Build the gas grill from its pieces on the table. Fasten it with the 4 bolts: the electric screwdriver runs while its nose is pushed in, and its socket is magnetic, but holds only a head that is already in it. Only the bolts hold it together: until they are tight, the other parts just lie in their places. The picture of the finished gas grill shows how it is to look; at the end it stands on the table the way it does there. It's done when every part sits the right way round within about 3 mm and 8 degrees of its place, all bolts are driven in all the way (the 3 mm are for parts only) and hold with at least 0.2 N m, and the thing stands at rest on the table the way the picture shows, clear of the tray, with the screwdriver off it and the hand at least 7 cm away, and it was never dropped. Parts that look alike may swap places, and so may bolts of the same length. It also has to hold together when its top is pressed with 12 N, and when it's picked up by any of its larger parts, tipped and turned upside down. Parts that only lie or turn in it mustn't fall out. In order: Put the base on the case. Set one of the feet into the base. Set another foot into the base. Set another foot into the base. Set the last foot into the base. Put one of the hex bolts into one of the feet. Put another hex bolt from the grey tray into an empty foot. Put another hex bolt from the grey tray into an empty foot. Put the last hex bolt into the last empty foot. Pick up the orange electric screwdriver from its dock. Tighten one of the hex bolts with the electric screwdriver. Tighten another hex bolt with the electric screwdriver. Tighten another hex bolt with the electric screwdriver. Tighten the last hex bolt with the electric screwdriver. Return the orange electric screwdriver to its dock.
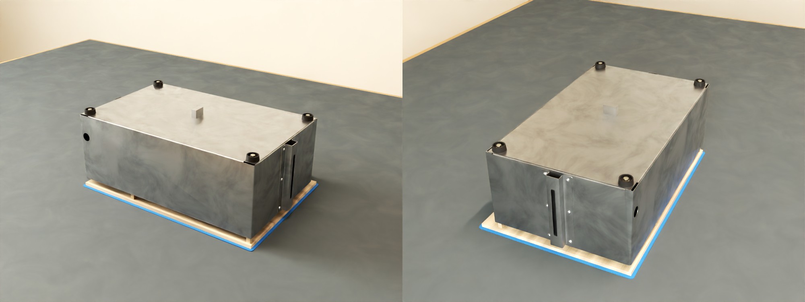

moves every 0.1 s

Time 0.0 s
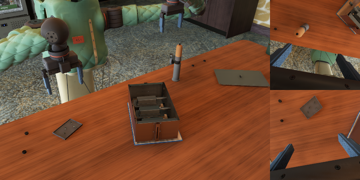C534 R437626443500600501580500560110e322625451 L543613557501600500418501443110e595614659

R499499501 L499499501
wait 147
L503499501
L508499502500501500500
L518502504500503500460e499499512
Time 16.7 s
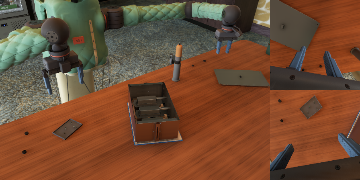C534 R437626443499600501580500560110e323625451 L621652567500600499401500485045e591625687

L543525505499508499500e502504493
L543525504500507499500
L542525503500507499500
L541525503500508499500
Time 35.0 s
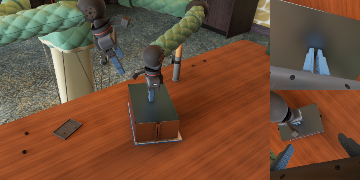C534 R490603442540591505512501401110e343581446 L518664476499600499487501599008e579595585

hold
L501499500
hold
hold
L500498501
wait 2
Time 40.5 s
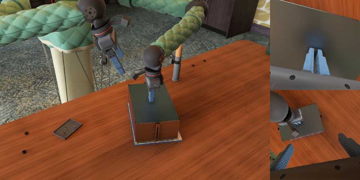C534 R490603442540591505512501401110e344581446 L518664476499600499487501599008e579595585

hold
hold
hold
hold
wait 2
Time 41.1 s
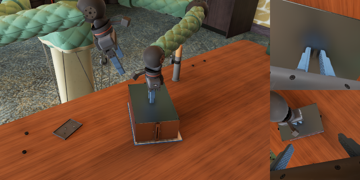C534 R490603442540591505512501401110e344581446 L518665476499600499487501599023e579595585

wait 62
R499499502 L500498501
R494502501500500501500 L500496501
R487507501500500502460 L500493502
R477515503500500503460 L503488505
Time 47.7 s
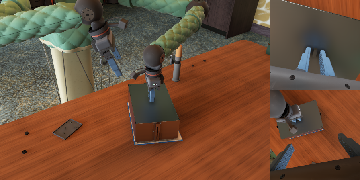C534 R488604442539592506512501401110e341582447 L518663476499600499487501599023e579595585

R467522505500500503460 L507484511
R460527506499500504460 L514484520
R459528506499500505473 L521487528
R458531504500500505500 L530489536e517496535
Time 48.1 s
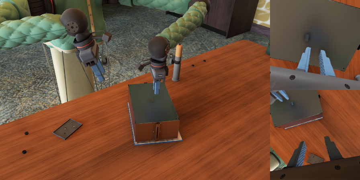C534 R470618444533594505512501401045e327586449 L525657485499600499487501599023e584593594

R459532503500500505500e470511509 L534491540
R458529502500500505500 L535492541
R458526502500500505500 L535492542
R457526501500500505500 L535493542e513497544
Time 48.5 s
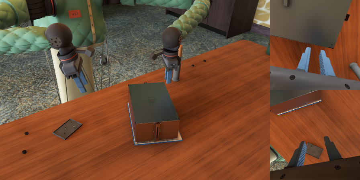C534 R452631444527596504511501401045e311590455 L540654503499600499487501599023e592591614

R457527502500500505500 L534493541
R457529502499500505500e473505513 L535491543
R457530503499500506500 L536490545e508498548
R459528504500500505500e476506514 L534490543
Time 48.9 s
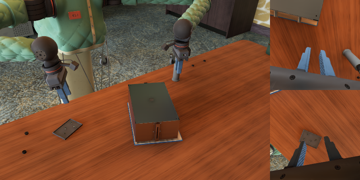C534 R436642444520598503511501401045e297592461 L552652519498600499487501599023e596590637

R458529504500500505500 L534488542e503493545
R455533503500500505500e474510517 L532493544
R455529501500500505500 L531490541
R455528502499500505500 L532491542
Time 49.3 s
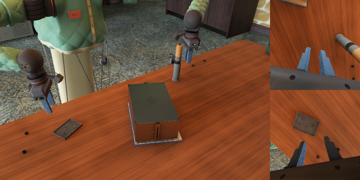C534 R414657445513599503511502401045e283594470 L568647539499600499487501599023e596586659

R457533505500500505500 L532496542
R458530503499500505500e480501517 L533493540
R457531502499500505500 L530494535
R455530503500500505500 L521495526
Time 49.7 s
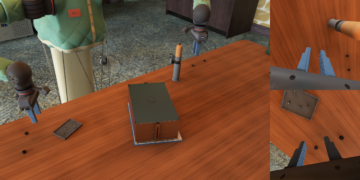C534 R396671446506600502511501401045e272594479 L581645555498600499487501599023e594585678

R456530503500500505500 L512497516
R464526503500500504500 L505496506
R473523503500500503500
R484516502499500502500
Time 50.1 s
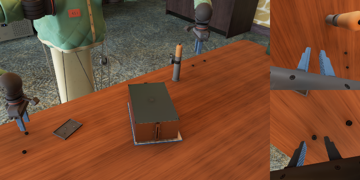C534 R382682446501600502511502401045e265594486 L583645558498600499487501599023e593586682

R493509502
R498503502500500501500
hold
R500498501
hold
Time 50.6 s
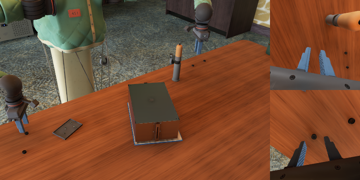C534 R381684446500600502511502401045e264595487 L583645557498600499487501599023e593586682

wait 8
R499500501500500500497
R499505502
R499510503
R498516503500500500497
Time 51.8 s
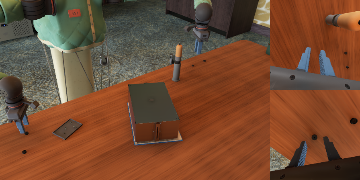C534 R381687447500600502511502401042e264595487 L583645557498600499487501599023e593586682

R498518502
R500514502499500500497
R501508501
R500504501500500500497
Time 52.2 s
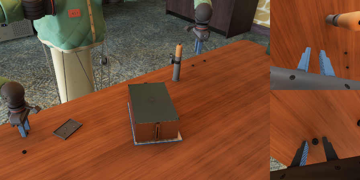C534 R381693447500600501511502401036e265597486 L583645557498600499487501599023e593586682

R499502501
R499500501500500500497
hold
R499499501500500500497
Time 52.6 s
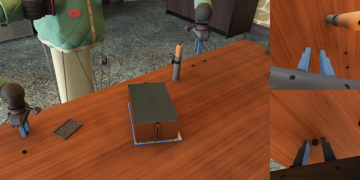C534 R381694447500600502511502401030e266597485 L583645557498600499487501599023e593586682

hold
R500498501500500500497
R500498501
R500499501500500500497
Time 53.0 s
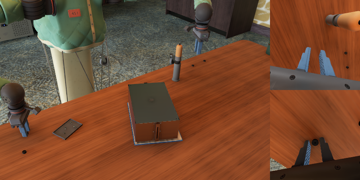C534 R381694447500600502511502401024e266597485 L583645557498600499487501599023e593586682

hold
R500499501500500499497
hold
R499498501499500500497
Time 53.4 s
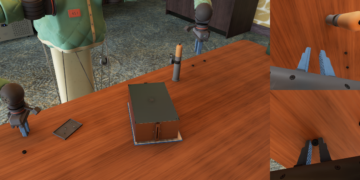C534 R381694447500600502511502401018e265597486 L583645557498600499487501599023e593586682

hold
R500498501500500500497
hold
hold
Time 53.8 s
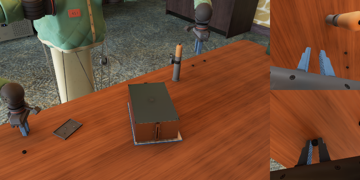C534 R381694448500600502511502401016e265597486 L583645557498600499487501599023e593586682

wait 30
L499498501500500501500
R500496501 L496493500500499503500
R503492502501502499500 L492486498499497505514
R510485505503506497500 L483479494499493508500
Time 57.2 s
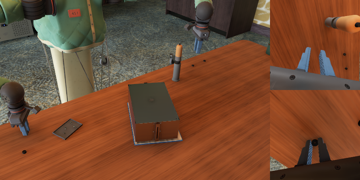C534 R381693448501600502510502401016e265596486 L581642557494600499485501599024e593585682

R519479509505510494500 L474475490499490512500
R531473515509515490500 L463474485498489515500
R540470520512519487500e509497491 L456477483499488516500
R544468522514522486500 L451479481500487517500
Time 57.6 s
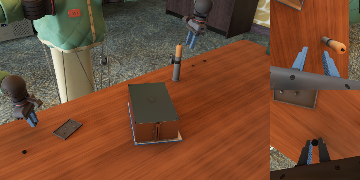C534 R393683453515598513490515402016e267596484 L566632550476597494469498595037e594584677

R543467522516523487500 L450481480500487518500
R543467523519522487500 L449484479501488519500
R545463524520522488500 L447486477502488519500
R544465525521521489500 L448488476502488518500e503505471
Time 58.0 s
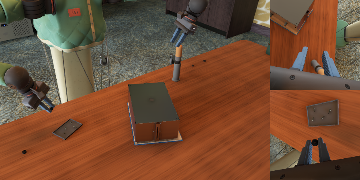C534 R410669462537588529464542417016e269595482 L545625540453588489454486588037e595585668

R543466526522520490500 L449490477503489518500
R543466527523519490500 L450491478503490519500
R544465527525518491500 L449494478504490519500e501511470
R543464526526517492500e518508485 L450495477505490519500
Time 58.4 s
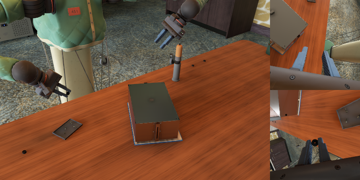C534 R428656473557570543452571449016e274595478 L524621530434573484447469579037e596588657

R542466524526516493500 L451497478505491519500e500513469
R544468525528515493500 L448501479506491519500
R545464524528512494500 L449497479506492518500e498515468
R543465524529511495500 L450500481506493519500
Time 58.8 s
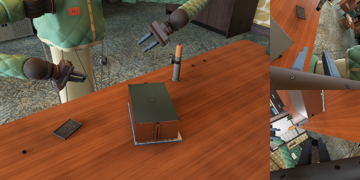C534 R446643484572546552451587491016e282599472 L503621520419555481449448569037e596594645

R543465523529510495500 L452497481506493518500e496521467
R543467524530508495500e533522480 L456497483506494516500
R543469524530506495500 L463496485505496512500
R540469521528504496500 L474497489503498508500
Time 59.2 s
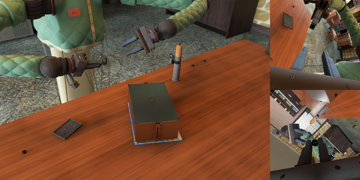C534 R464630494580518557457584534016e294607465 L485620511410538478457432560037e595601633

R534475518524503497500 L486499494501499504500e497507484
R525481514518502498500 L494499498
R516487511511501498500
R507491506505501499500
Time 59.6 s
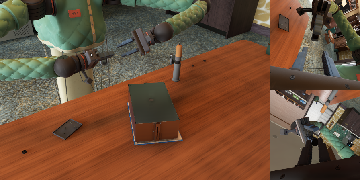C534 R475622500582500557460572557016e304616461 L481619509409535478459430559037e594602629

hold
R500499501
R500500501500500499500
L500499501
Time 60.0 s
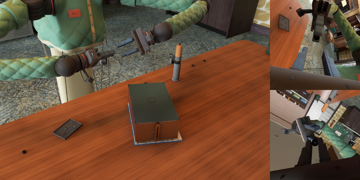C534 R475621501582499557461571558016e304617461 L481619509409535478459430559037e594602629

hold
hold
hold
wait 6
L498499500500500500497
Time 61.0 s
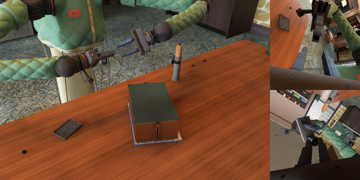C534 R475622501582499557461572558016e304617461 L481620509409535478459430559037e594602629

L496499498
L492499495
L489498492500499500497
L488497491500499500497
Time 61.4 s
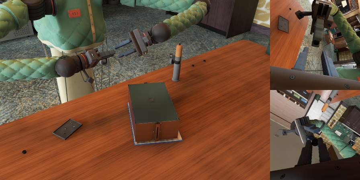C534 R475622501582499557461572558016e304617461 L477619506409535477459430558031e593602625

L490498492500500500497
L493498495500500500497
L496498497e498499491
R501498502 L498498499
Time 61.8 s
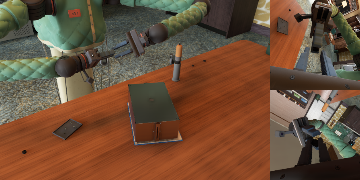C534 R475622501582499557461572558016e304617461 L475619503409535477459430558028e592602621

hold
hold
L500499502500500500497
hold
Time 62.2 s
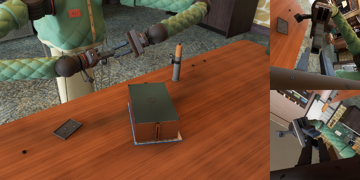C534 R475622501582499557461572558016e305617461 L474619503409535477459430558025e592601620

L500499501500500500497
hold
L501498502500500500497
L501498502
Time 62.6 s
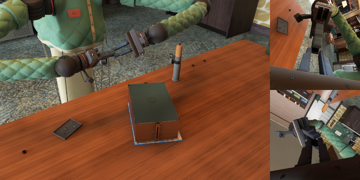C534 R475622501582499557461572558016e305617461 L474619503409535477459430558019e592601620

L501499501499500500497
hold
L501499501500500500497
hold
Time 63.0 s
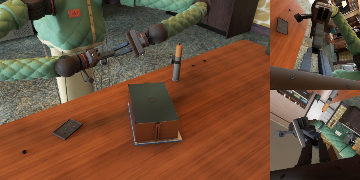C534 R475622501582499557461572558016e305617461 L475619503409535477459430558016e592602620

L500499501500500500497
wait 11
R500498502500500500512
hold
hold
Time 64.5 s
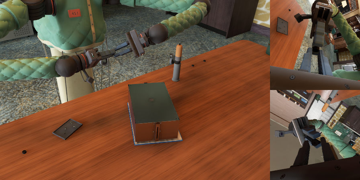C534 R475621501582499557461572558028e304617461 L475619503409535478459430558016e592602620

R500499501 L500498502
hold
R499499501 L501499502
R498499500 L503499503
R493501496499500502500 L508500501500500497500
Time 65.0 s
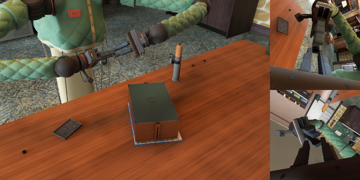C534 R474622500582499557461571558028e304617461 L475620503409535477459430558016e592602621

R486503491497500503516 L514503497500501494500
R477509484494499506500 L521506488501503488500
R470517478491499509500 L528510480502506481500e495471474
R466521472489499512500 L532513471503507476500
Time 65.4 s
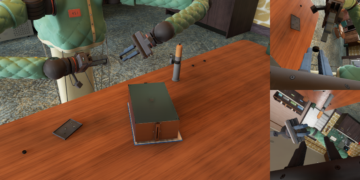C534 R464627492581513557453573550044e295609464 L485623497417554484448438559016e592594617

R464523469487499514500 L533515465504508473500e485461453
R464524468486499515500 L535517463505509472500
R463524468486499515500 L537517464505509472500e477464448
R463526470487499515500 L537519465505509472500
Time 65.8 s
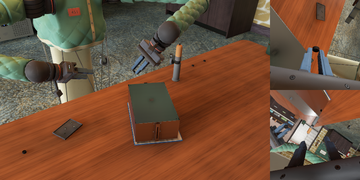C534 R450637479576537554440571537044e285597469 L498631483439579496437454562016e586578598

R464523470486499515500 L536515462505510471500e468470444
R465523470486498515500 L535515461505510471500
R465527470487498515500 L534517463506510472500e460478443
R464528468486498515500 L536517463507511472500
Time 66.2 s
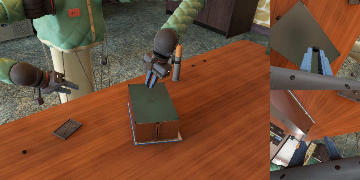C534 R432649463563564544423561521044e279594473 L516639465480597513432477570016e573566577

R463526467486497515500 L536514462507511472500e451486442
R463526468487497516500 L535514463507511473500
R463525468487498516500 L535514464507511473500e446499445
R465525469487497516500e504497497 L531515469507509476500
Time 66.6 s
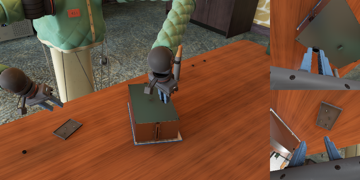C534 R416660447545583532411545507044e276593476 L531646449520595524438493578016e554561556

R465526468487497516500 L525514473507508479500
R465526470487497516500 L517512482504506485500
R462527470487497516500 L509511490502504490500
R463524469488496516500 L505504496501502495500
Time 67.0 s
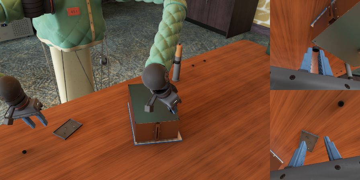C534 R402670435526595519404527497044e276592476 L537651442538588528442498582016e542563544

R464523468488497516500
R467524469489497515500e510503491
R473523475491497512500
R482517484494498509500
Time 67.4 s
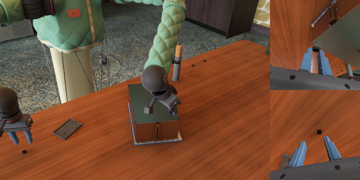C534 R387682420504600504401504490044e277593475 L537652441539587529443498582016e541565543

R490512492496499505500
R497505498
hold
hold
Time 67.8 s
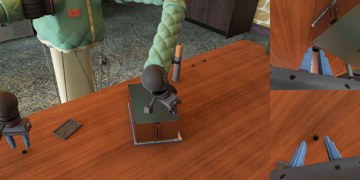C534 R385684419501600501401501489044e277593475 L537651441539587529443499582016e541564543

R501499502
hold
hold
R500498501
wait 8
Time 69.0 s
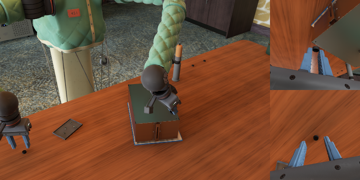C534 R386684419501600501401502489044e277593475 L537652441539587529443499582016e541564543

R500499502500500501497 L501499502
R500503503 L504503504
R499509504500500500497 L507507506
R498515504 L511512510
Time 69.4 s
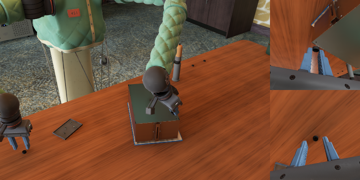C534 R385687420501600501401501489038e278594474 L539654443539587529443499582016e542565544

R499518504500500500497 L512515513
R500515504 L512517513e502513499
R500510504500500500497 L509515509
R499505503 L505511505
